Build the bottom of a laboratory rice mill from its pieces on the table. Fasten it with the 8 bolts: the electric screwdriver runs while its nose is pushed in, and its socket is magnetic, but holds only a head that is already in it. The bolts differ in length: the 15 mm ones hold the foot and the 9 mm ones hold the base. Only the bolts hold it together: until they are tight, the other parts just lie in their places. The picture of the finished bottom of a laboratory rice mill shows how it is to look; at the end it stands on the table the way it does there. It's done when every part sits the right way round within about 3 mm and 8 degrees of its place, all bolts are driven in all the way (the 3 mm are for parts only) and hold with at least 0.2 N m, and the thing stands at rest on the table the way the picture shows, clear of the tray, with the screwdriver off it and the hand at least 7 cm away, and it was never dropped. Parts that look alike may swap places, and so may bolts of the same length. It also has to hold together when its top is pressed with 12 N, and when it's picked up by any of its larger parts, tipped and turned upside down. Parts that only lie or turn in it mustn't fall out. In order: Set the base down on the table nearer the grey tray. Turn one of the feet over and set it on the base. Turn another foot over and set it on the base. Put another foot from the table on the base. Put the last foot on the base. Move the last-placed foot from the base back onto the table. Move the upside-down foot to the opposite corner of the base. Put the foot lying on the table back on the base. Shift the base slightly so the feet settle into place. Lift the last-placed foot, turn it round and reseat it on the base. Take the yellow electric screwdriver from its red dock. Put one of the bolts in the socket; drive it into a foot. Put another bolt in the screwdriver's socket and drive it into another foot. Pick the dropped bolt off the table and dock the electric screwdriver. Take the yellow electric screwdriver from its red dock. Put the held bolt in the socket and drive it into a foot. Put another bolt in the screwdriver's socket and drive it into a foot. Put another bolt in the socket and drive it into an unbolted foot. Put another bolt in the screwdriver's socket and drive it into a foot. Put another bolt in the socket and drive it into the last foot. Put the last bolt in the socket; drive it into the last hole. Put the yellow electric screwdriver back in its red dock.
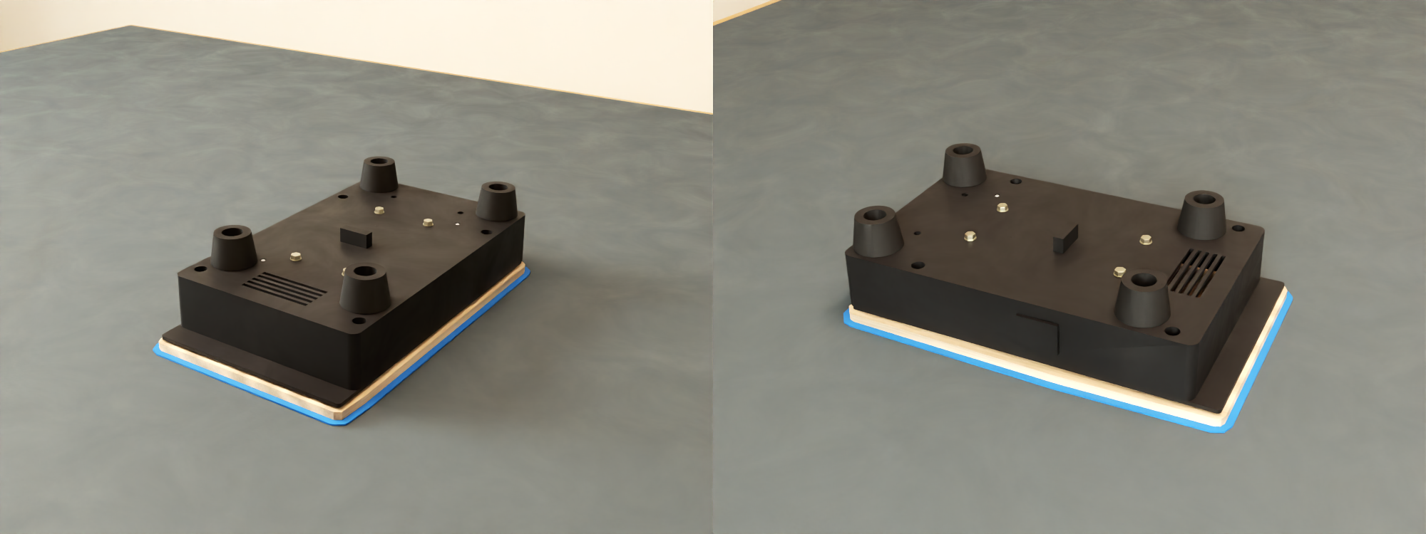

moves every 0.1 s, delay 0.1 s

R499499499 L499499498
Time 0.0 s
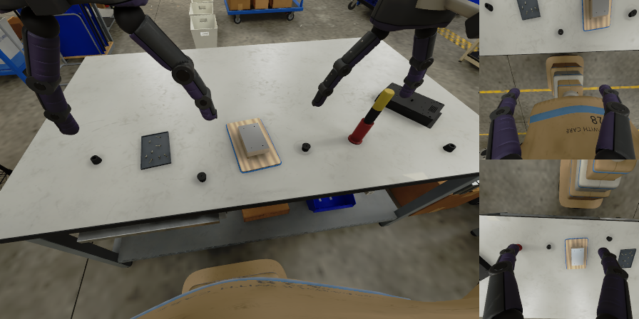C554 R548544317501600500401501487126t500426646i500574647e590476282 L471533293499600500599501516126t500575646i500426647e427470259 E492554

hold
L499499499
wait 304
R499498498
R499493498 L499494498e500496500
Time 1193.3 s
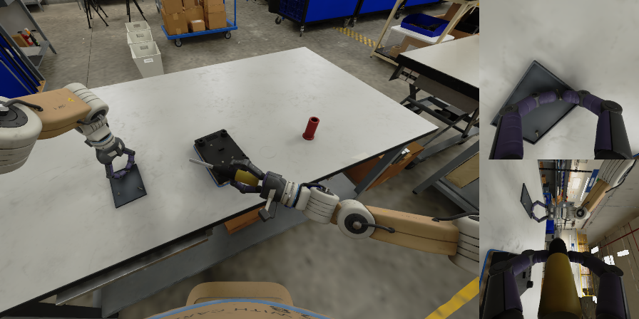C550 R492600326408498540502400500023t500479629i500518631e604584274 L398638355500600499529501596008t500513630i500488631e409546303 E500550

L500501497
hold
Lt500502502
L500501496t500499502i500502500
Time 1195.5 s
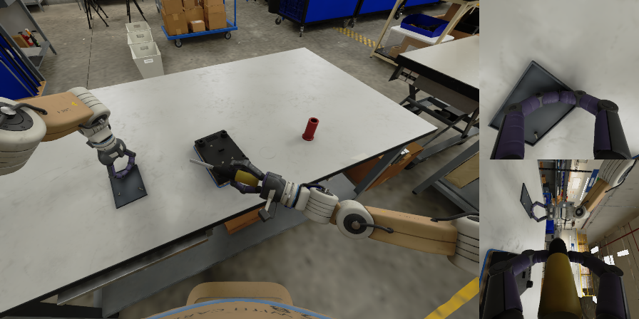C550 R492601327408498540502400500023t500479629i500518631e603584274 L398640356500600499529501596000t500508628i500493629e409546303 E500550

L500500497
L500499497
L500499495
L500499492i500505497
L500499492t500499500i500502499e498503500
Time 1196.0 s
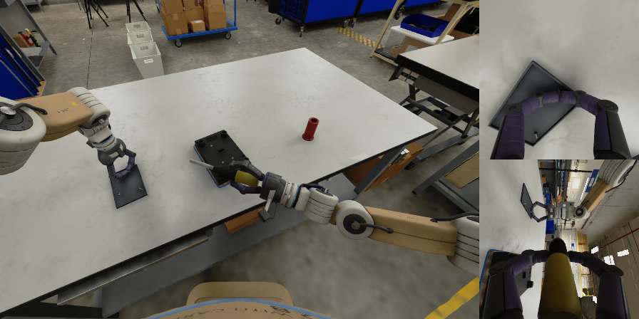C550 R492601327408498540502400500023t500479629i500518631e603584274 L398640356500600499529501596000t500508628i500493629e409546303 E500550

Lt500501500i500499500
Lt500503500i500497500
Lt500504500i500496500
Lt500503500
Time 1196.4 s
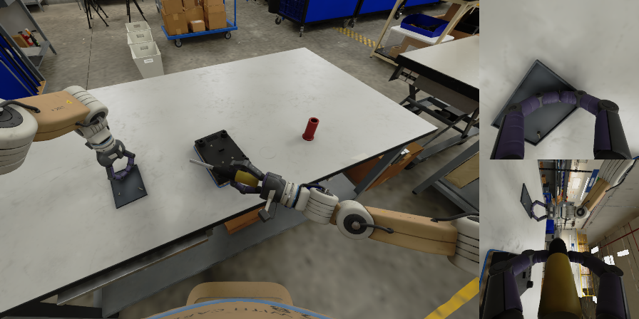C550 R492601327408498540502400500023t500479629i500518631e604584273 L398640354500600499529501596000t500509628i500493629e408546303 E500550

hold
Li500498501
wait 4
Li500498501
hold
L501499497
L501500497
hold
hold
L501501497i500499502
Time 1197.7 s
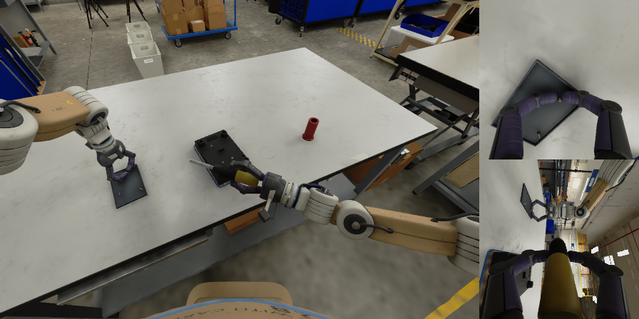C550 R492601327408498540502400500023t500479629i500518631e604584274 L398640354500600499529501596006t500511628i500489629e407546303 E500550

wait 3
Lt500500501i500500501
Lt500498500i500503499
Lt500497499i500505498
Lt500497499i500505498
L500500496t500497500i500504499
Lt500497500
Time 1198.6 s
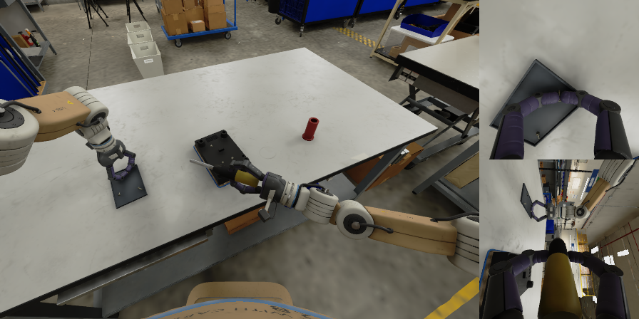C550 R492601327408498540502400500023t500479629i500518631e604584274 L398640355500600500529501596000t500510627i500493628e408546303 E500550

Li500503500
L500501496t500497500i500503499
Li500504499
Lt500497499
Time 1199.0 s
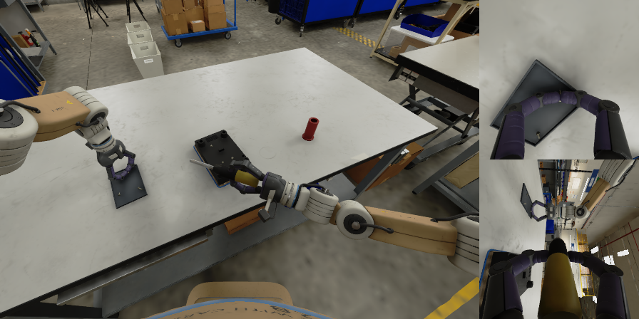C550 R492601327408498540502400500023t500479629i500518631e603584274 L398640355500600500529500596000t500508628i500494628e407546303 E500550

Li500504498
hold
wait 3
Lt500495498i500507496e502501501
L500500496t500491495i500513492
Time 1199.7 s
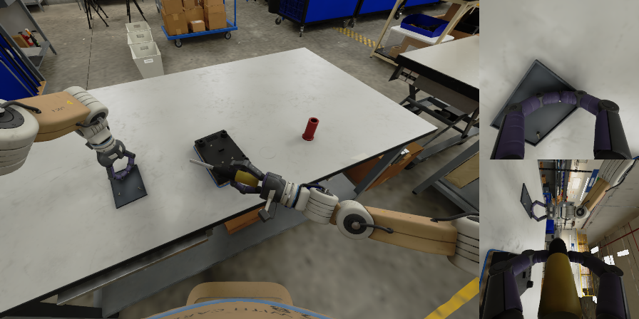C550 R492601327408498540502400500023t500479629i500518631e603584274 L398640355500600499529501596000t500508628i500494628e408546303 E500550

L500498496t500489494i500515490
L500495497i500516490
L501492497i500516489e504502501
L501488497i500517488
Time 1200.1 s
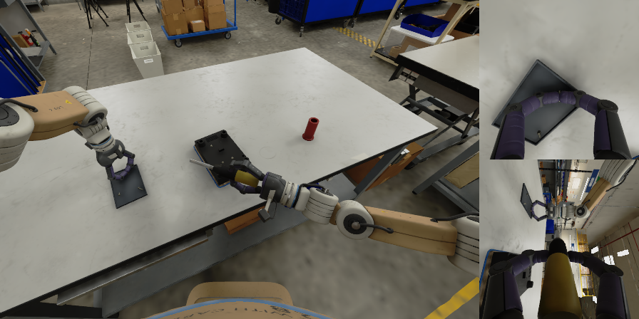C550 R492601327408498540502400500023t500479629i500518631e604584273 L398640354500600499529501596000t500507628i500494629e407544303 E500550

L501486496
L501484497
L500486497
hold
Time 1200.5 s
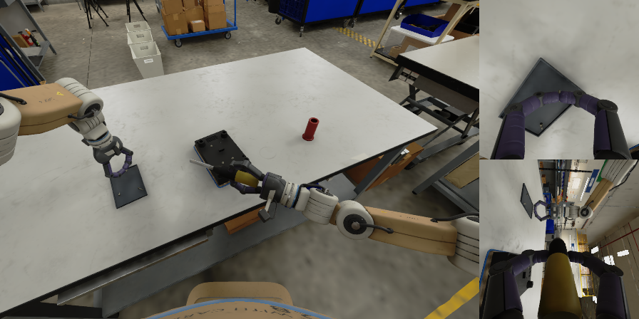C550 R492601326408498540502400500023t500479629i500518631e604584273 L398635354500600499529501596000t500507629i500494629e405542302 E500550

L501496498
hold
hold
hold
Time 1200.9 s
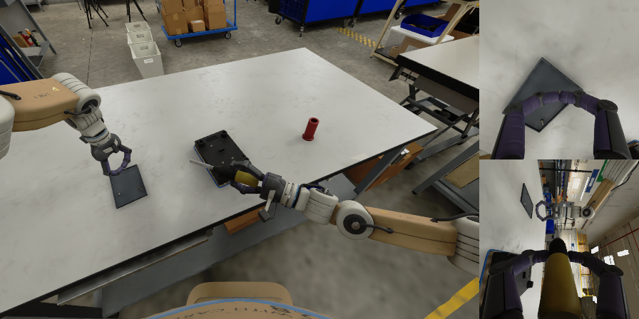C550 R492601326408498540502400500023t500479629i500518631e604584273 L398633354500600499529501596000t500507629i500494629e405540302 E500550

hold
hold
hold
hold
hold
hold
hold
hold
hold
Li500517487
Ri500472482
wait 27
Lt500491494
hold
hold
Li500517486
hold
hold
hold
hold
hold
hold
hold
hold
hold
hold
hold
hold
hold
hold
hold
hold
Lt500491495
hold
R497499500 L500496497
R494499502500501500500 L501494497
R490499504 L502489497
R487499505501501501500 L503485496
